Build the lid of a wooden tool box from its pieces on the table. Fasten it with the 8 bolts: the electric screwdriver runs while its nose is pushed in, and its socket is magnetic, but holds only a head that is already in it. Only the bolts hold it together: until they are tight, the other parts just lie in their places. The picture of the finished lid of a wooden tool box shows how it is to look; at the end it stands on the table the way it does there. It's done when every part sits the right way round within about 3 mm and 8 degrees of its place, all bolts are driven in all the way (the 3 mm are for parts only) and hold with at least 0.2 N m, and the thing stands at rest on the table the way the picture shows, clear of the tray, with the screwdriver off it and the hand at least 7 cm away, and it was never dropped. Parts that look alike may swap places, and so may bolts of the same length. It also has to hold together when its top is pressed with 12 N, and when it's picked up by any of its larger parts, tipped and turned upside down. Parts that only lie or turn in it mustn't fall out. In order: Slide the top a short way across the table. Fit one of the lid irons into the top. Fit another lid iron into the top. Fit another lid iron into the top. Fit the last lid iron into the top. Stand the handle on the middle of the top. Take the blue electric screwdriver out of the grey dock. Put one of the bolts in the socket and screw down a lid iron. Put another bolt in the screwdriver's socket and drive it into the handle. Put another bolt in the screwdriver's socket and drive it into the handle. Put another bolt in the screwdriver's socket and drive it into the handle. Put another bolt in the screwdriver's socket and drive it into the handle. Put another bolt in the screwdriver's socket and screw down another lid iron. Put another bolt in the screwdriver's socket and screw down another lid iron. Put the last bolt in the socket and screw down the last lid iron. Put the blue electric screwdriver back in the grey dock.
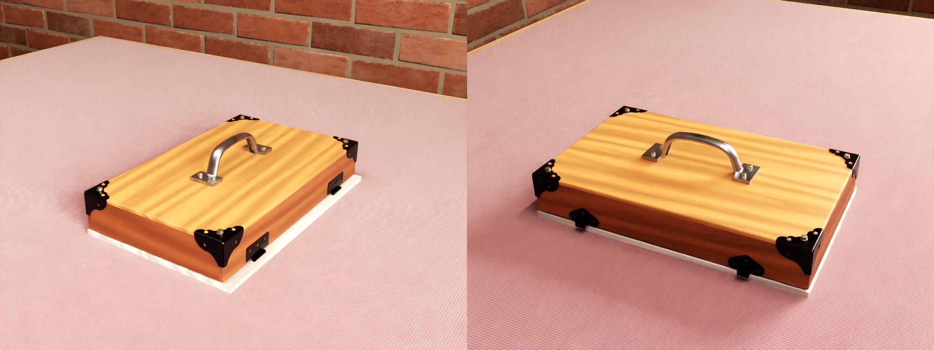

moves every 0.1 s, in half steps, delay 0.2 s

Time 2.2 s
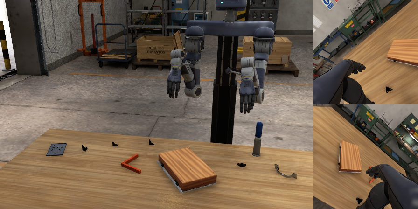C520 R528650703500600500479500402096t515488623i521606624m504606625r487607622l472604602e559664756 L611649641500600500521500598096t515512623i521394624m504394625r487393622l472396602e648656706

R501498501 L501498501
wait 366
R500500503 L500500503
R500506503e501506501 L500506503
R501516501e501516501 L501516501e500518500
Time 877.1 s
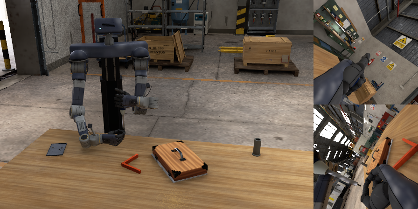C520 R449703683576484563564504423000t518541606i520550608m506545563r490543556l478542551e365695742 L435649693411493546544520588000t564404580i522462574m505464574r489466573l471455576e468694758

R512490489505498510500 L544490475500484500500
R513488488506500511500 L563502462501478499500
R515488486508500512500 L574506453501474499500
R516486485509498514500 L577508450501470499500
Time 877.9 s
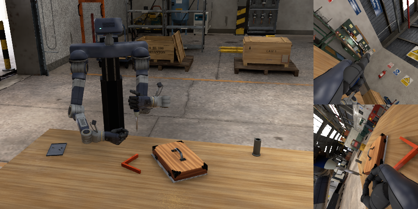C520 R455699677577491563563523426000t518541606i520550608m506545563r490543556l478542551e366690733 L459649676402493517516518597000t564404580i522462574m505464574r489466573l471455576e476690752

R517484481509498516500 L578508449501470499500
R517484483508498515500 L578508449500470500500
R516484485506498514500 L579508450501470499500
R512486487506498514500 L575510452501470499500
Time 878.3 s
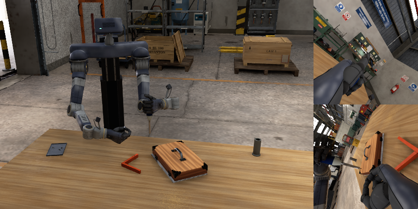C520 R459696672576496564561536430000t518541606i520550608m506545563r490543556l478542551e367684727 L477651664400492495494517598000t564404580i522462574m505464574r489466573l471455576e481687748

R512486487506498511500 L573508455501470499500
R512488489506500511500 L564508458503474500500
R509490492505500510500 L556504464503478500500
R507490493503498508500 L546504469501480499500
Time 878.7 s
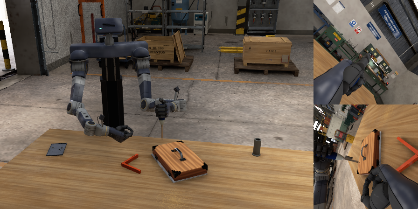C520 R462693669576500565558545433000t518541606i520550608m506545563r490543556l478542551e369679721 L494654652404492474473516595000t564404580i522463574m505464574r489466573l471455576e485683745

R505490494502498507500 L537502474501482499500
R505492497503500505500 L527504481500488500500
R504494496503500505500 L514510491500492500500
R503496497 L504510498
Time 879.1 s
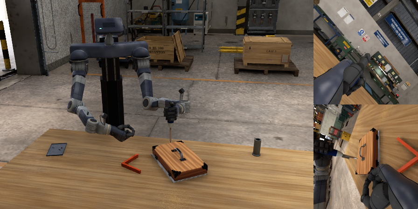C520 R464692667575502566556551434000t518541606i520550608m506545563r490543556l478542551e371675718 L504655644408492461460515591000t564404580i522463574m505464574r489466573l471455576e488680743

hold
R497498503500500500500
hold
hold
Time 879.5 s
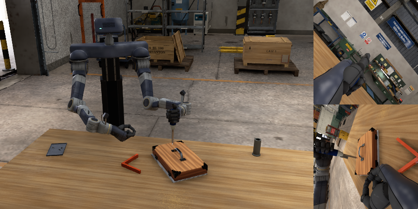C520 R465691666575503566555553435000t518541606i520550608m506545563r490543556l478542551e372674717 L506657643409491459458514590000t564404580i522463574m505464574r489466573l471455576e488681743

L499498501501500499500
hold
L497496503
hold
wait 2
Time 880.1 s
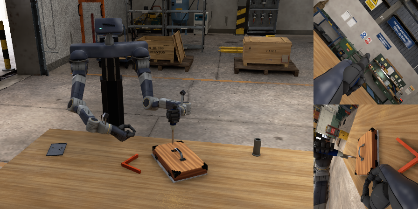C520 R465691666575503566555553435000t518541606i520550608m506545563r490543556l478542551e372674717 L506658643409492459458514590000t564404580i522463574m505464574r489466573l471455576e488681743

hold
hold
hold
hold
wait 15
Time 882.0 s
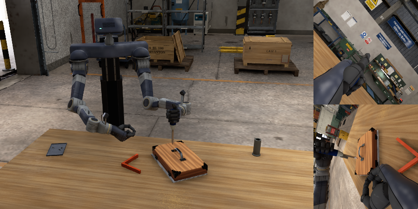C520 R465691666575503566555553435000t518541606i520550608m506545563r490543556l478542551e372674717 L506658643409492459458514590000t564404580i522463574m505464574r489466573l471455576e488681743

hold
hold
hold
hold
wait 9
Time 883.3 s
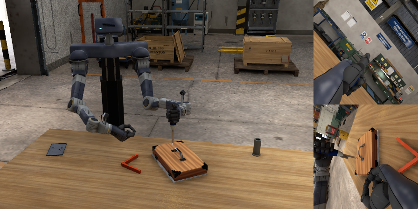C520 R465691666575503566555553435000t518541606i520550608m506545563r490543556l478542551e372674717 L506658643409492459458514590000t564404580i522463574m505464574r489466573l471455576e488681743

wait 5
L500504500
L500516497
L500524500
L499526501
L497522503
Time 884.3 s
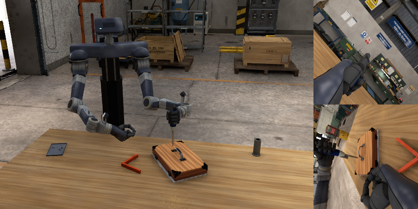C520 R465691666575503566555553435000t518541606i520550608m506545563r490543556l478542551e372674717 L506661643409492459458514590000t564404580i522463574m505464574r489466573l471455576e488681743

L497516503
L497508503
hold
hold
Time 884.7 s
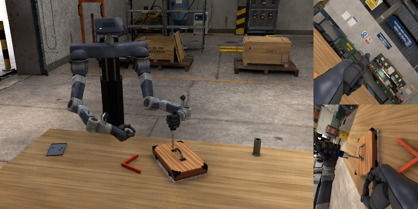C520 R465691666575503566555553435000t518541606i520550608m506545563r490543556l478542551e372674717 L506665643409492459458514590000t564404580i522463574m505464574r489466573l471455576e488681744

hold
hold
hold
hold
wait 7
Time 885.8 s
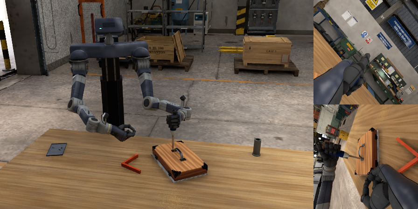C520 R465691666575503566555553435000t518541606i520550608m506545563r490543556l478542551e372674717 L506665643409492459458514590000t564404580i522463574m505464574r489466573l471455576e488681744

hold
hold
hold
hold
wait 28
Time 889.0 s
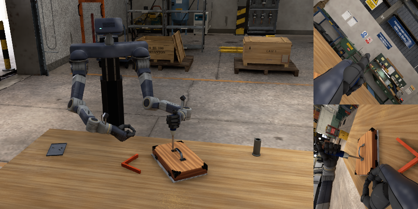C520 R465691666575503566555553435000t518541606i520550608m506545563r490543556l478542551e372674717 L506665643409492459458514590000t564404580i522463574m505464574r489466573l471455576e488681744

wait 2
L499498501
L499502501
L499502501
L497502503
L497502503
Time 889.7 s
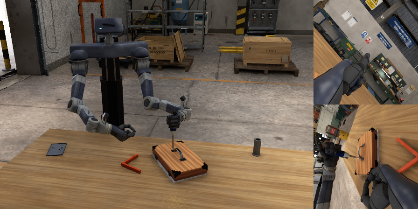C520 R465691666575503566555553435000t518541606i520550608m506545563r490543556l478542551e372674717 L506666643409492459458514590000t564404580i522463574m505464574r489466573l471455576e488681743

L497502503
L499502501
hold
L497500503
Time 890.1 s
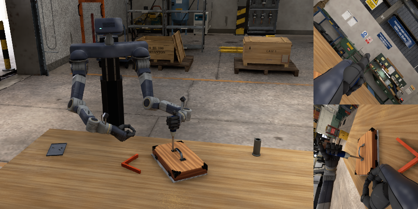C520 R465691666575503566555553435000t518541606i520550608m506545563r490543556l478542551e372674717 L506668642409492459458514590000t564404580i522463574m505464574r489466573l471455576e489681744

L497500503
hold
hold
hold
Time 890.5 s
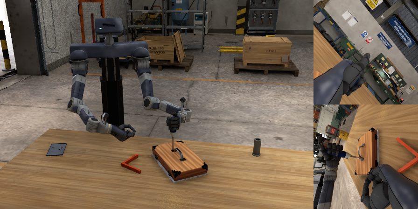C520 R465691666575503566555553435000t518541606i520550608m506545563r490543556l478542551e372674717 L506668643409492459458514590000t564404580i522463574m505464574r489466573l471455576e489681744

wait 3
L497498503
L497500503
L497504503
L500504503
L499504501
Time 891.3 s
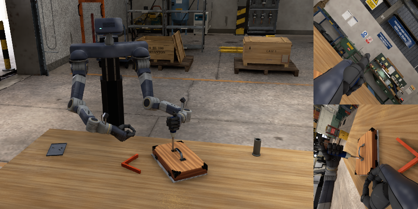C520 R465691666575503566555553435000t518541606i520550608m506545563r490543556l478542551e372674717 L506669643409492459458514590000t564404580i522463574m505464574r489466573l471455576e489681744

L499506501
L499508501
hold
R500498503 L499506501
